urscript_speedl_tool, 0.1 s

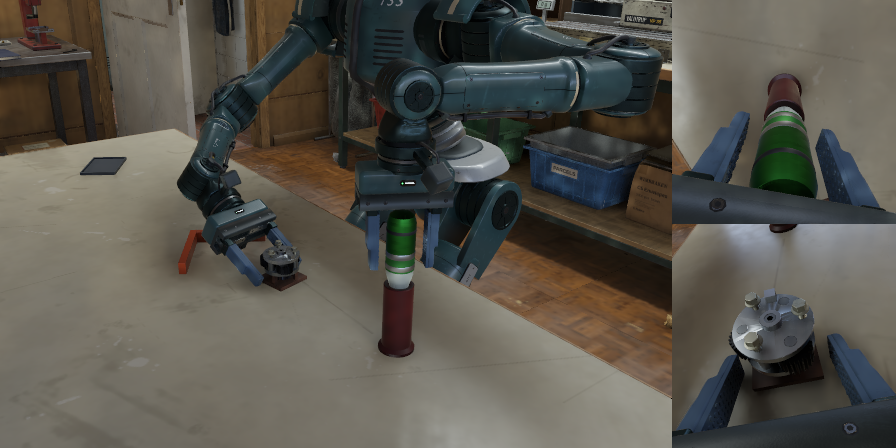R -95 484 946, 64 50 -58, -68 0 -74, 72. L 82 367 747, 1 100 0, -100 1 -10, 57. Base. Camera 499, 0 40 92, 100 0 0

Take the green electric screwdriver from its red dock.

speedl(in_tool([0.000, 0.000, 0.000, 0.00, 0.00, 0.00]), a=5) # right
rq_move(178) # right
speedl(in_tool([0.000, 0.000, 0.000, 0.00, 0.00, 0.00]), a=5) # left
rq_move(210) # left
set_base([0.000, 0.000, 0.00])
